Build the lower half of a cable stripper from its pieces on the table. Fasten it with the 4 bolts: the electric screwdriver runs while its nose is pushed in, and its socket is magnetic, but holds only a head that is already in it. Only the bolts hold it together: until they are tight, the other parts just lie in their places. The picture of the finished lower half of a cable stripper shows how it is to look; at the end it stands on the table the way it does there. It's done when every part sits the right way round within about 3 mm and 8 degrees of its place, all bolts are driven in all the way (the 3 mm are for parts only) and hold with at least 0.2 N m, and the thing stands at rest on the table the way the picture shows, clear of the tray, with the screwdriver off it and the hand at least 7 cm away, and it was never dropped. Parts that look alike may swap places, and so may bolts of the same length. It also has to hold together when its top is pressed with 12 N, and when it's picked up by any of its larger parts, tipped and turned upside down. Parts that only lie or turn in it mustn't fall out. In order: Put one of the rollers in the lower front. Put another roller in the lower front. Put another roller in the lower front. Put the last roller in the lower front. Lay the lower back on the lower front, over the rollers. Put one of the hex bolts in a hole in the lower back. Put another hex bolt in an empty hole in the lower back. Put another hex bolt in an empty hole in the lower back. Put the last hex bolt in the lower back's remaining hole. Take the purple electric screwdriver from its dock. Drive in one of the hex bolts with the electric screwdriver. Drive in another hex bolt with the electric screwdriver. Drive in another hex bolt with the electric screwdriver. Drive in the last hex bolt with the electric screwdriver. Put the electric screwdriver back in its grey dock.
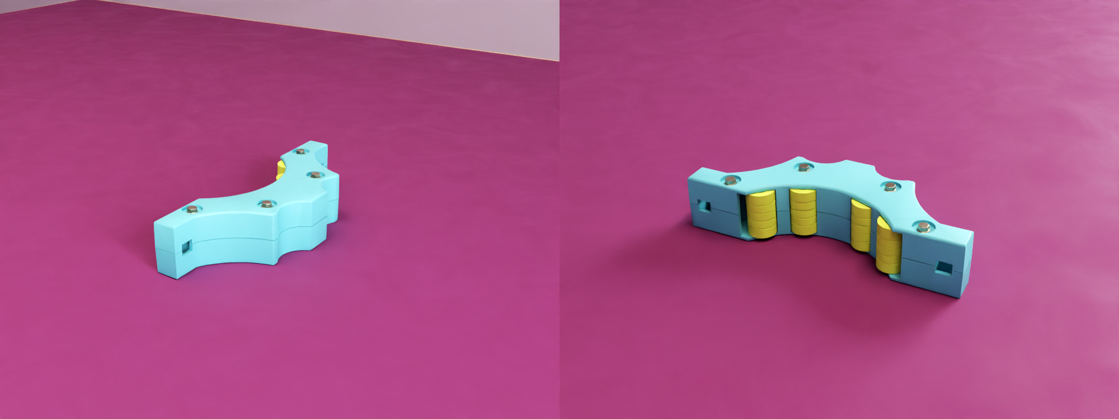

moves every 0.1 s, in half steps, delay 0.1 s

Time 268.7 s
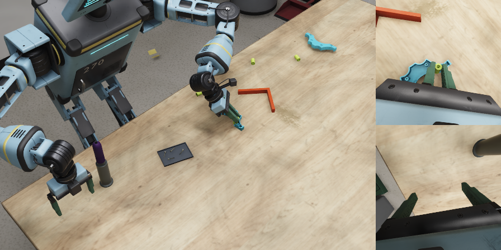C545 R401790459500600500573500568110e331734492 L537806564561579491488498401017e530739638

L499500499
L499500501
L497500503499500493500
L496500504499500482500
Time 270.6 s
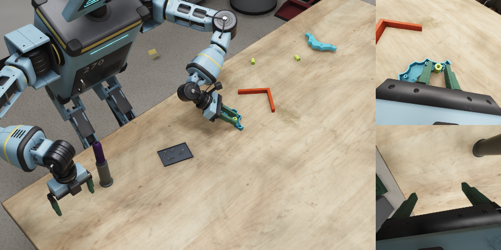C545 R401790459500600500573500568110e331734492 L535806564580559491487501401026e527743630

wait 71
L500498500
L500494500e500490500
L501488501
L500482500
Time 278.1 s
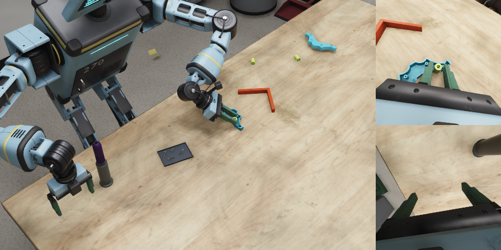C545 R401790459500600500573500568110e331733492 L535805564580559490487501401026e527741630

L501478504500496503500
L504472513499492507500
L507474527500486514511
L512476544500480520500
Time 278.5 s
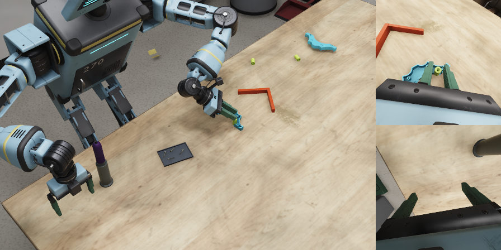C545 R401791459500600500573500568110e331734492 L535801565579561492490500400026e528739631

L516480560497472525500
L518486575497464531500
L518492586495460535500
L516492591493458538500e510488591
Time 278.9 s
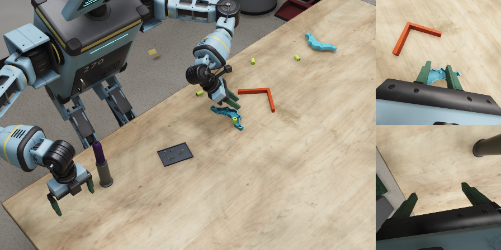C545 R401790459500600500573500568110e331734492 L538797578566575507511499401037e531737643

L516492594488456539500
L516490594485456539500
L516490591483456537500
L516494588480456534500
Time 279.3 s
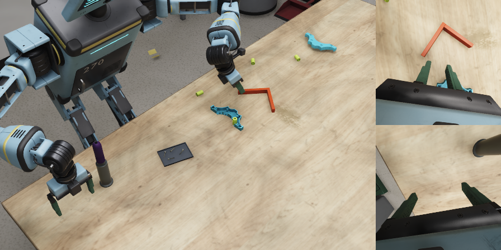C545 R401790459500600500573500568110e331734492 L542795598537591516543499410037e532735665

L515498586477456531500
L518500586474456531500
L522502585471456528500
L526508584469458525500
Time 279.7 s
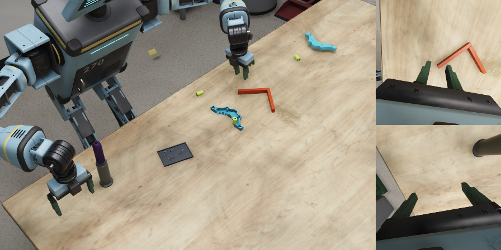C545 R401790459500600500573500568110e331734492 L546794620506600505574499433037e523735695

L527510582467458524500
L526508587466456519500
L526506587463456517500
L527508582463458514500e431496573
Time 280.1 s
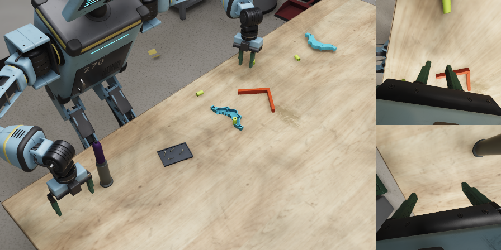C545 R401791459500600500573500568110e331734492 L552796639492597479592498461037e510733715

L529510578463460511500
L528512574466462508500
L525514565473468504500
L522514554477476503500e467508524
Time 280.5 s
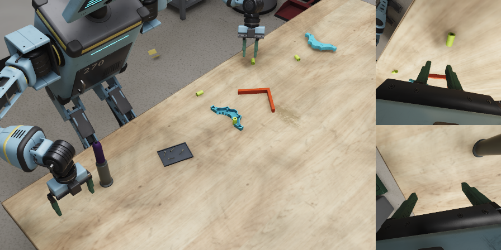C545 R401790459500600500573500568110e331735492 L557798654495589454599499487037e500732724

L519512540484484501500
L512510527492490500500
L504508516
hold
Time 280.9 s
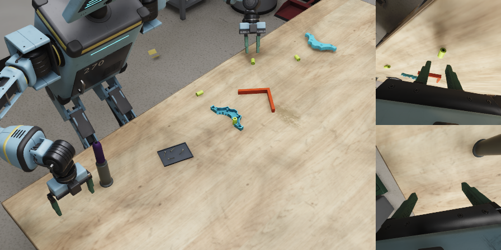C545 R401790459500600500573500568110e331735492 L562801664501582443600500501037e494734728

L500500500500500500500
L500500500
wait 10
L500500500500500500494
L500504500
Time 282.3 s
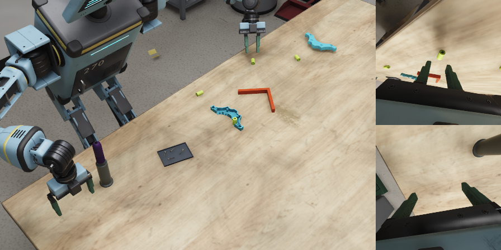C545 R401790459500600500573500568110e331735492 L562801664501582443600500501034e494734728

L503510500500502500500
L503518500500506500500
L501526501500508500500
L503532503500508500500
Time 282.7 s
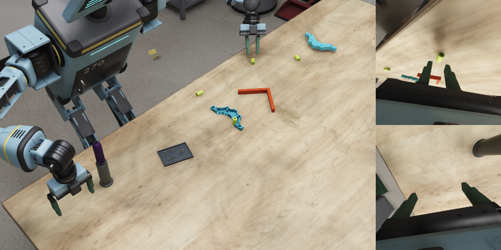C545 R401790459500600500573500568110e331735492 L562804664499582443600500498031e495734727

L504532504500508500500
L504526501500506500500
L503522500500504500500
L501514499
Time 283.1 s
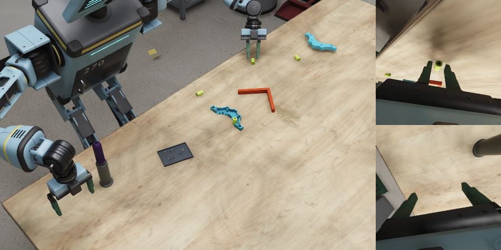C545 R401790459500600500573500568110e331735492 L563811664496582443600500493031e500735724

L501510499
hold
hold
L499500499500500500470
hold
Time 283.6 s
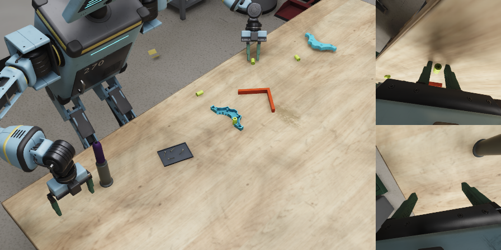C545 R401790459500600500573500568110e331735492 L563812664496582443600500493031e500735723

L500500500
hold
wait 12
L500498500
L500494500
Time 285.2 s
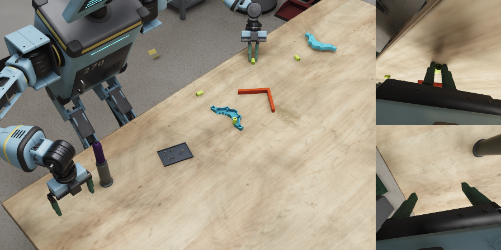C545 R401790459500600500573500568110e331735492 L563812664496582443600500493017e500735723

L500486500
L500478500
L500474497504496501500
L499470490510490502500
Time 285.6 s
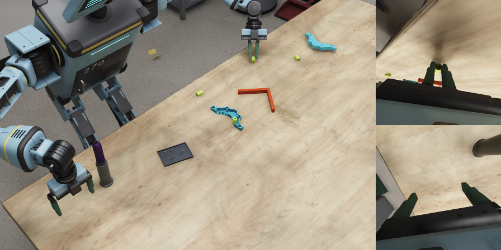C545 R401790459500600500573500568110e331735492 L563809664496582443600500493017e499735724

L495470480517484503500
L490472467523476506500
L486478457528468509500
L482484450535462510500
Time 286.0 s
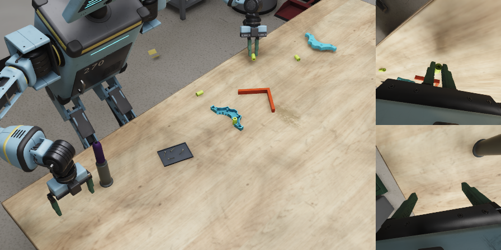C545 R401790460500600500573500568110e331735492 L561802659501589455600503508017e499732724

L478488443539458515500
L474490433541454519500
L471490428541452522500
L465488425539450526500
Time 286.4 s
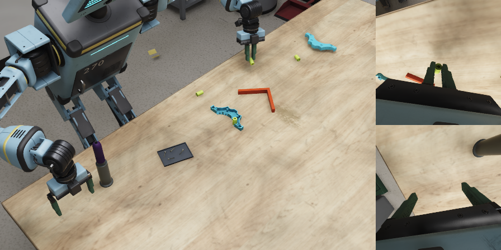C545 R401790459500600500573500568110e331735492 L556799645500599484591507541017e512734713

L461488423536450531500
L460490422534450534500
L458492420531452537500
L456494418526452541500e542516397
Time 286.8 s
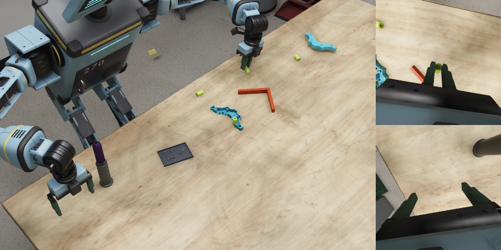C545 R401790459500600500573500568110e331735492 L548797628478597507567510574017e526740690

L457494413522452543500
L460496410517452545500
L461502409512452547500
L463504405507452547500
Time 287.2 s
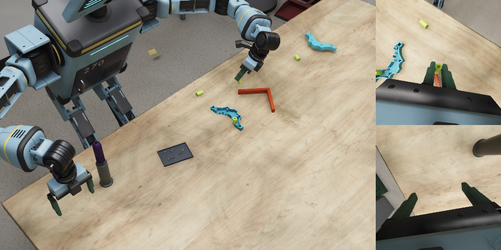C545 R401791459500600500573500568110e331735492 L538796609444582507532513594017e531745670

L463504405501454547500
L466504411498458544500
L471506422498464538500
L478504438495470530500
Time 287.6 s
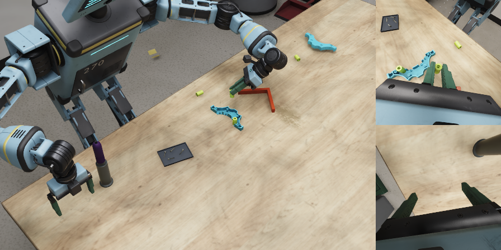C545 R401790459500600500573500568110e331735492 L531796591422561489498516599017e531751660

L484504452496478521500
L490506467497486514500
L495508480499492507500
hold
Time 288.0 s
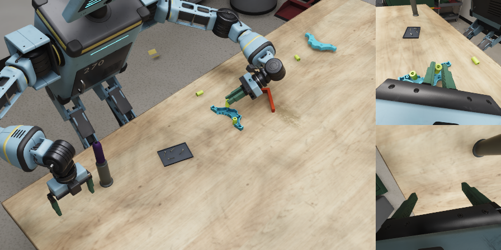C545 R401790459500600500573500568110e331735492 L528797580415546474479516596017e529757656

L499500499
hold
hold
hold
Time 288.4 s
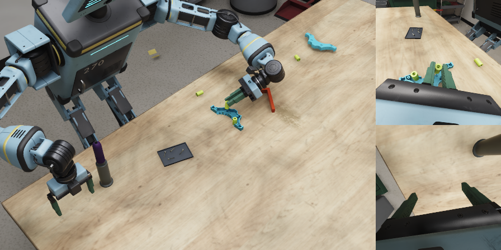C545 R401790459500600500573500568110e331735492 L527798579415546472477516596017e529757655

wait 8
L499504501499500501500
L500508503496500501500
L500510503496500501500
L500512503497500503500
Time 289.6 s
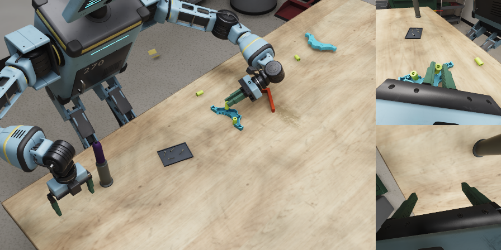C545 R401790459500600500573500568110e331735492 L527799579415544471477518596017e529758656

L499512501497500503500
L499510501496500501500
L500510503496500501500
L500510503497500503500
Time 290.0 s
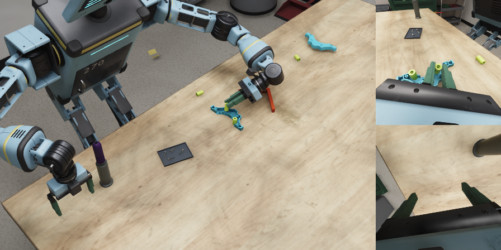C545 R401790459500600500573500568110e331735492 L527801580414543470477520595017e529760656

L500510500
L500510497
L500508497
L500508500
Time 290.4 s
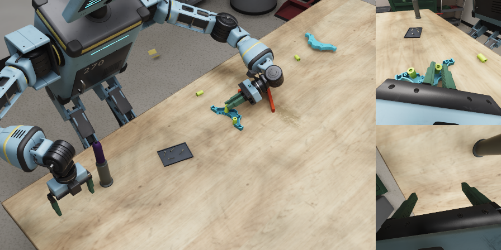C545 R401790459500600500573500568110e331735492 L527804580414541470477520595017e528761655

L500506500
L500506500
L499504501
L499504501
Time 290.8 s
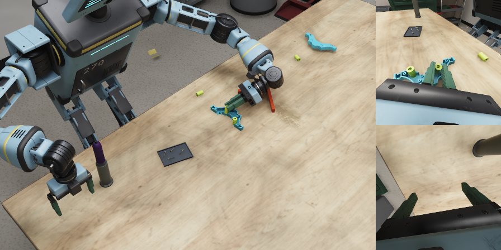C545 R401790459500600500573500568110e331735492 L527805580414541470477520595017e528762654

L500502500
L503502497
hold
L501500496
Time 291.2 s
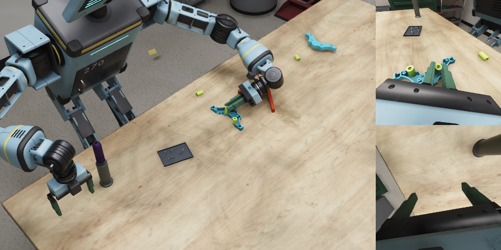C545 R401790459500600500573500568110e331735492 L527805579414541470477520595017e528762654

L499500499
L497500500
L497500500
L497500500
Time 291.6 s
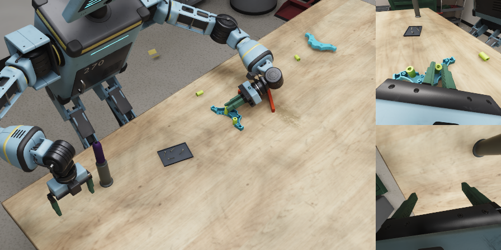C545 R401790459500600500573500568110e331735492 L527805579414541470477520595017e528762654

L499500499
L503500497
hold
L501500496
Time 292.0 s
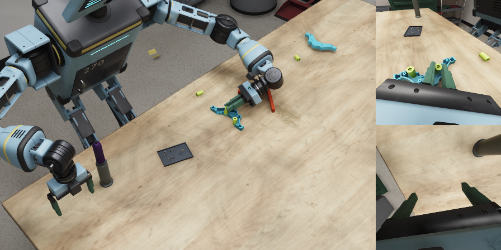C545 R401790459500600500573500568110e331735492 L527805579414541470477520595017e528762653

L500500497
L499500499501498499500
L496500499510498493500e507484504
L496500499520500489500
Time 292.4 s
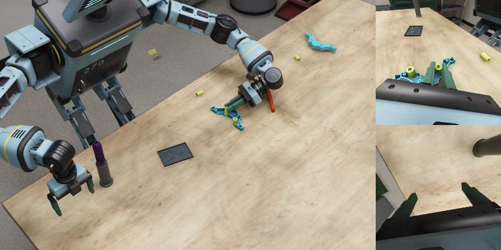C545 R401790459500600500573500568110e331735492 L527806578415543470476519595017e528762653

L499500496523500486500
L500504494523500486500
L499504496520500489500
L500504497517500492500
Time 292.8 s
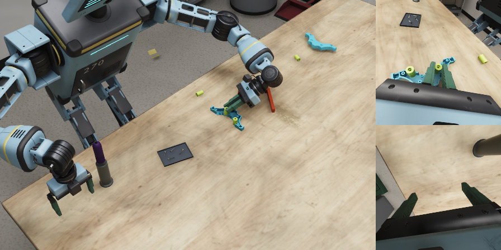C545 R401790459500600500573500568110e331734492 L526805577420556479478504597017e529757652

L499506499
L500508500503500497500
hold
hold
hold
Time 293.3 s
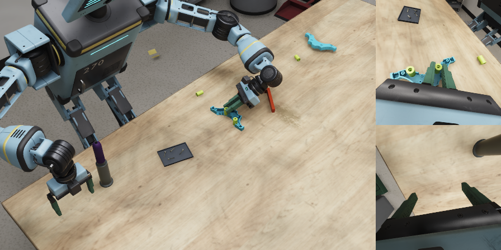C545 R401790460500600500573500568110e331734492 L526805577421558482478500597017e529756651

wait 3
L499506501
L499504501500500500500
L499500504494500503500
L500496506489500506500
L503488509484500510500
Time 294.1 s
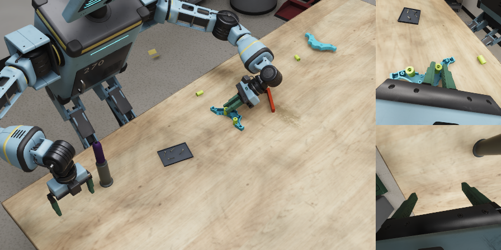C545 R401791459500600500573500568110e331734492 L526805578420557480478503597017e529756652

L506484509480500511500
L506486509479500513500
L507486507479500513500
L504490504484500510500
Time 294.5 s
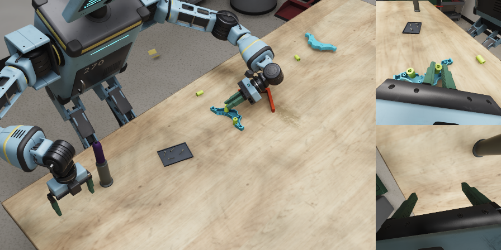C545 R401790459500600500573500568110e331734492 L527802579416546473477515596017e529758655

L503494503491500506500
L500498500496500501500
L500500500
hold
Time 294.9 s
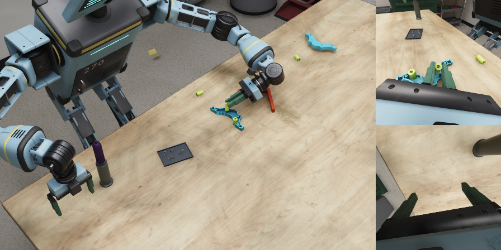C545 R401790459500600500573500568110e331734492 L528801580414542469476521595017e528760656

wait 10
L499502499
L499504499
L499508499
L500508497
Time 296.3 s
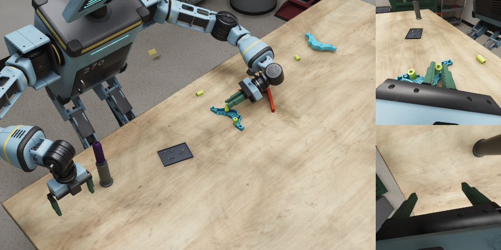C545 R401790459500600500573500568110e331734492 L527802580414542470476521595017e528760656

L500508497
L500510500
L500510500
L500506500
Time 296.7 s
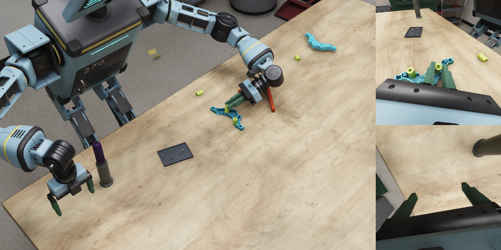C545 R401790459500600500573500568110e331734492 L527804579414542470476521595017e528761655

L499504499
L499504499
L499504499
L497504500
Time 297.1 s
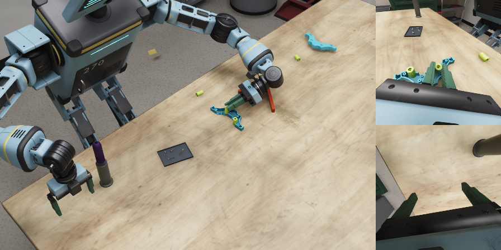C545 R401790459500600500573500568110e331734492 L527805579414542470476521595017e528761654

hold
L500502500
L501502499
L501502496
